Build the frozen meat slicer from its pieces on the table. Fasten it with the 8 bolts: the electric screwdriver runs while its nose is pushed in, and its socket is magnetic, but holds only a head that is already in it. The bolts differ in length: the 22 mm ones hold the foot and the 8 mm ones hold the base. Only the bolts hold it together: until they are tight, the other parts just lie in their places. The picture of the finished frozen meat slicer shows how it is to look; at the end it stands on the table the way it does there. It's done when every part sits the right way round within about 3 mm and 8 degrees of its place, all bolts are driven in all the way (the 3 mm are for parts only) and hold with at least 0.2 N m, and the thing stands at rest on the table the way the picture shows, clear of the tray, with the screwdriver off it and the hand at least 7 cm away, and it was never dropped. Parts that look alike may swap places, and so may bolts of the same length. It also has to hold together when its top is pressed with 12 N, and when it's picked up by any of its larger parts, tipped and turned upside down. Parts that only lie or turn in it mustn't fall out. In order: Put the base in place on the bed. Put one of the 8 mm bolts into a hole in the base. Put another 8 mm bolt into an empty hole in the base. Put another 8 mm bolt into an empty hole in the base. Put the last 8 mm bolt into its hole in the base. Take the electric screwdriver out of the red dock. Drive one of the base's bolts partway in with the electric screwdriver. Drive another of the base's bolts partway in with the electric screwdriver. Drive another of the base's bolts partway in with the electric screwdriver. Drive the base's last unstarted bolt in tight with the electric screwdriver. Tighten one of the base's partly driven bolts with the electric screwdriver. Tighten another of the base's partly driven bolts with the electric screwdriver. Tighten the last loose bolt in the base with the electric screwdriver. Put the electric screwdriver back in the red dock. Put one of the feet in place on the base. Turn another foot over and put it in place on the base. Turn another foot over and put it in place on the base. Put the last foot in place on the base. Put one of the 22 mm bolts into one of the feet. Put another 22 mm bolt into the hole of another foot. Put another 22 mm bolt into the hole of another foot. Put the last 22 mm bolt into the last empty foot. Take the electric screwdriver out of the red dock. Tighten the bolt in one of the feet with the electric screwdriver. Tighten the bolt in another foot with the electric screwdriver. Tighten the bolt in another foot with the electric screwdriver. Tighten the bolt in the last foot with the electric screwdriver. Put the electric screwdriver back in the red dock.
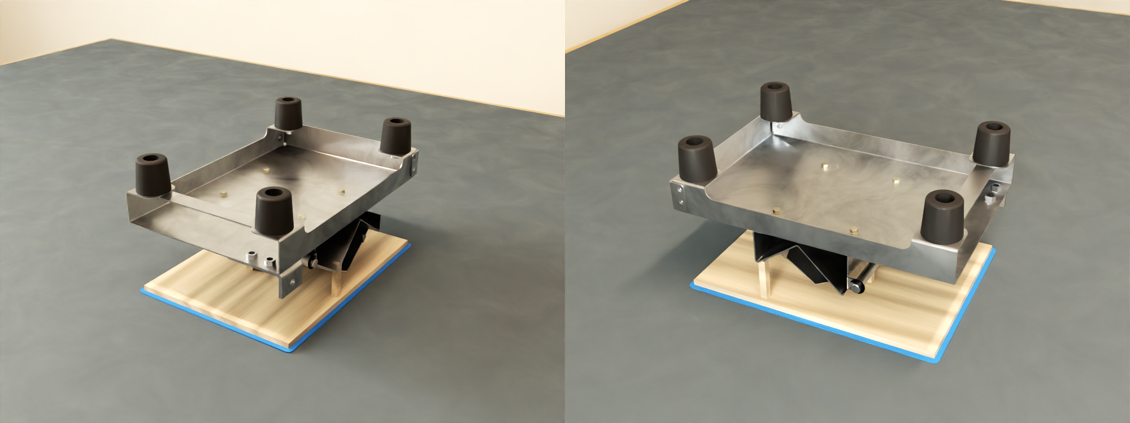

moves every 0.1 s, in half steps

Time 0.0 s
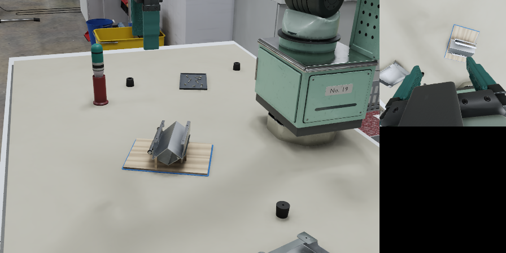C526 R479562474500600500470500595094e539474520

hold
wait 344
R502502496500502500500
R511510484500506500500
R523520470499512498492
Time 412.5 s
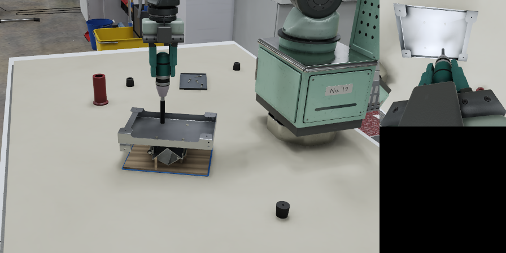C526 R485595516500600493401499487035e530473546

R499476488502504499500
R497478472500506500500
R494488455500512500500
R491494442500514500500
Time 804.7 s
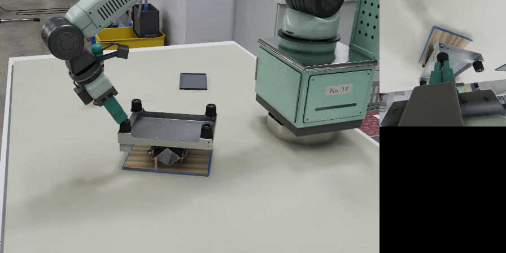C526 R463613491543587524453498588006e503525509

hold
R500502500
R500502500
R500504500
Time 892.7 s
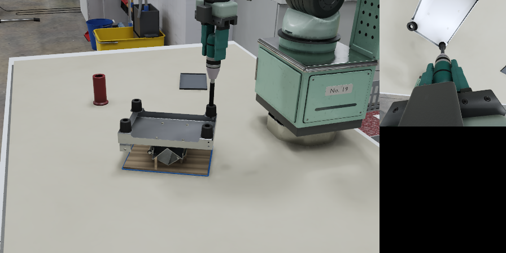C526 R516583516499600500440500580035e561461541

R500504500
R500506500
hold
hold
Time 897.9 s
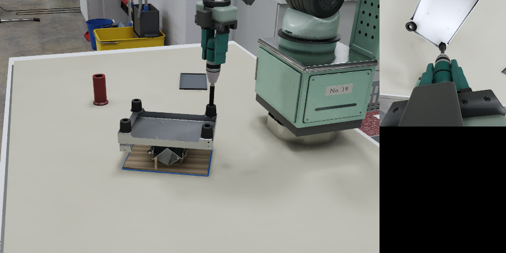C526 R516585516499600500440500580035e559461540

R501508502
hold
hold
hold
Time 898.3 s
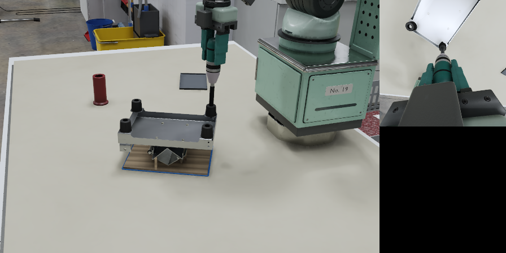C526 R516586516499600500439500579035e559461540

hold
hold
hold
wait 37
R501492502
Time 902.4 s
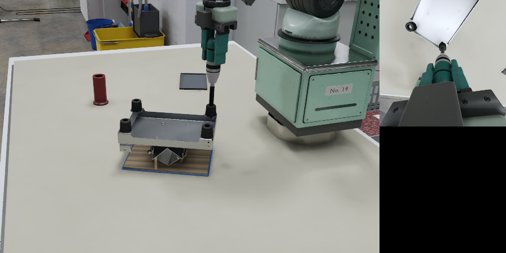C526 R516585516499600500440500580035e559461540

R501470502
R494462502502502499500
R482464503502504499500
R460478507500510500500
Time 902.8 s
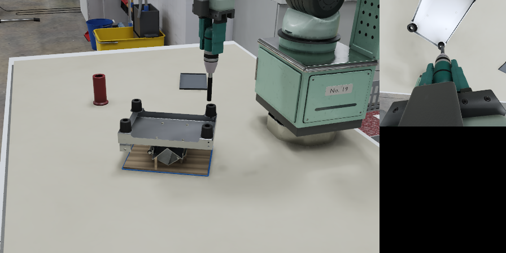C526 R513579516499600500441499581035e563460542

R438490514500516500500
R422500526500520500500
R417504540500522500500
R417504552498524501500
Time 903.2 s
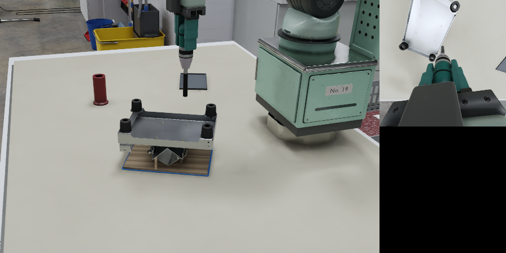C526 R497579523500600500454500589035e554463541

R424502562498522501500
R433502570501520502500
R438502574501520502500
R440502577500520500500
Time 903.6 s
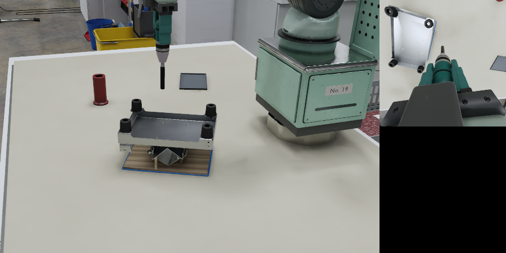C526 R483580538499600500469500595035e544466543

R441502582500520500500
R442504579501520502500
R436506578501522502500
R431504572500522500500
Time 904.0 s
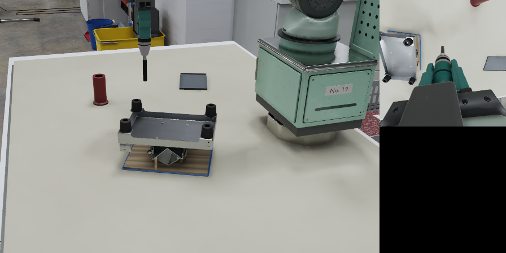C526 R470581555499600500483500599035e535470548

R426504568500522500500
R425504566500522500500
R425504564501522502500
R425504564501524502500
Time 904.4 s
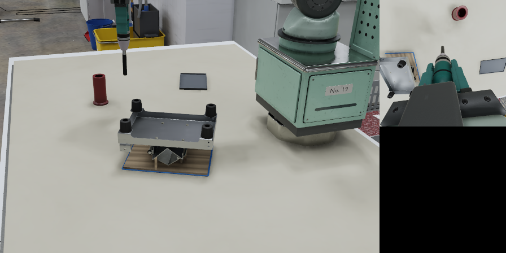C526 R454582569500600500500500600035e523479553

R425504564500524500500
R428504561500522500500
R433502558501520502500
R443504548501516502500
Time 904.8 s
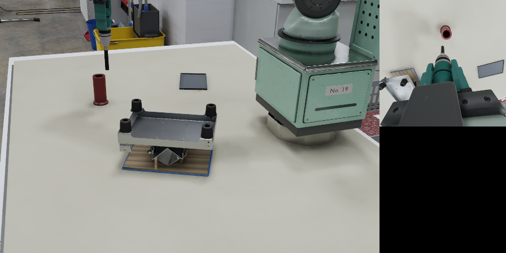C526 R439583581500600501516500599035e512490558

R453506540501514502500
R467510530498510501500
R480516517498506501500
R492514506
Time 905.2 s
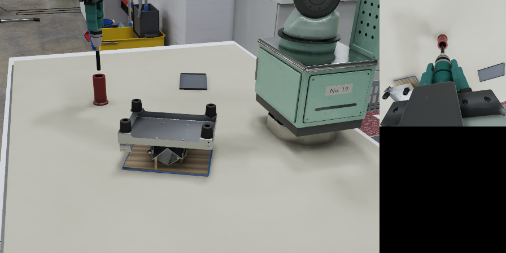C526 R433586587499600500522500598035e506498562

hold
R500498500
hold
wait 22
R500504500
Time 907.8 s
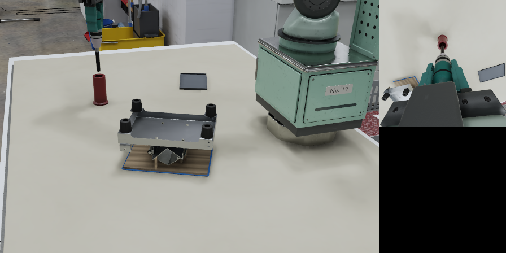C526 R433586587499600500522500598035e506498562

R500518500
R500536500
R500550500
R502560499
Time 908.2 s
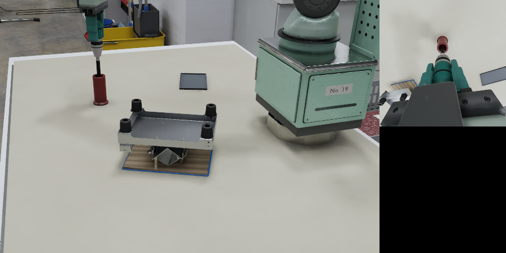C526 R433595587499600500522500598035e504501563

R502560499
R503556500
R501548502
R500538500
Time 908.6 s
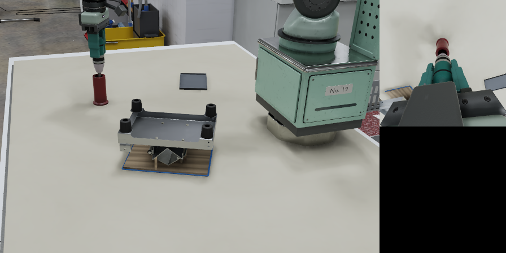C526 R433607587499600500522500598035e501506563

R498528501
R500518500
R500508500
hold
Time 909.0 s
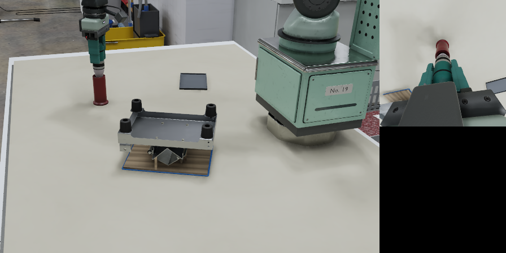C526 R433610587499600500522500598035e499509564

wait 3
R500500500
hold
R500502500
hold
R502502499
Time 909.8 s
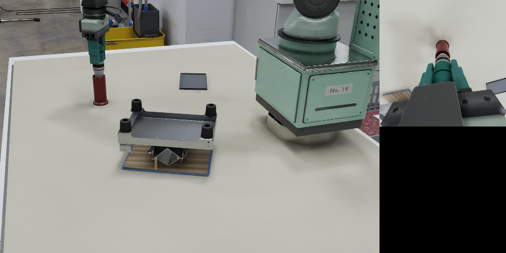C526 R433611587499600500522500598035e499509564

R502502499
hold
R503502500
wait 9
R503504500500500497523e502502509
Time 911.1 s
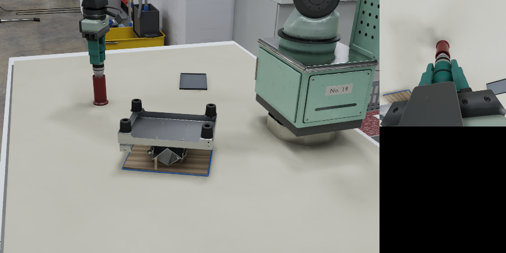C526 R433611587498600500522500598035e499509564

hold
hold
hold
hold
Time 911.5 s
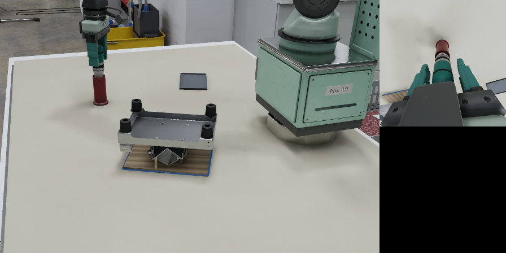C526 R433612587499600500522500598058e499509565

hold
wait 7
R500492500
R500480500
R500464500
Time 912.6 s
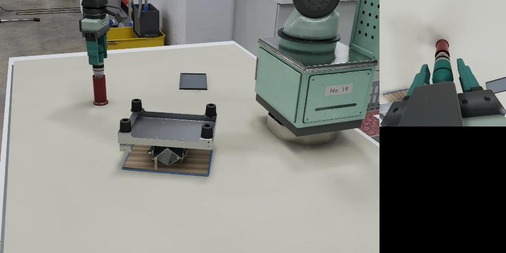C526 R434610587500600500522500598058e500509565

R500454500
R500448500
R500446500
R498448501
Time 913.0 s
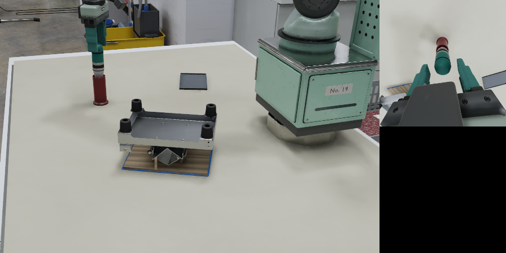C526 R434599587500600500522500598058e503503564

R498456501
R500466500
R500472500
R500482500
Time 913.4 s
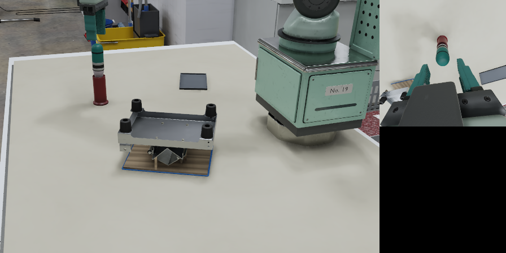C526 R433591587500600500522500598058e505500564

hold
hold
hold
hold
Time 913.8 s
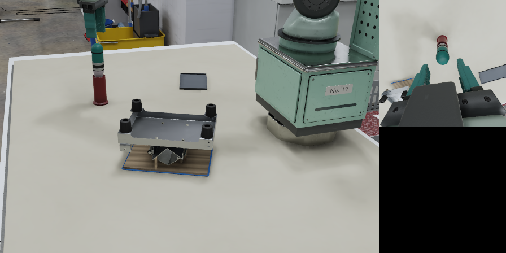C526 R433590587500600500522500598058e505499564

hold
hold
hold
hold
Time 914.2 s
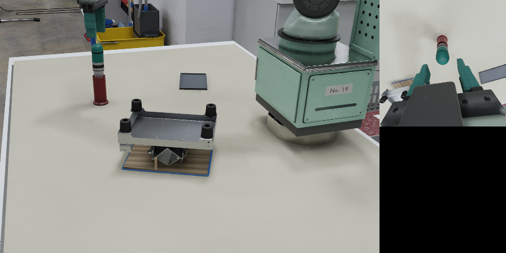C526 R433590587500600500522500598058e505500564

hold
hold
hold
hold
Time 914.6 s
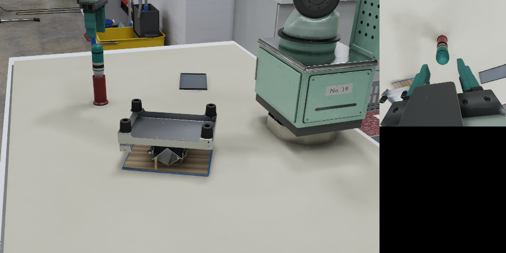C526 R433590587500600500522500598058e505500564

done
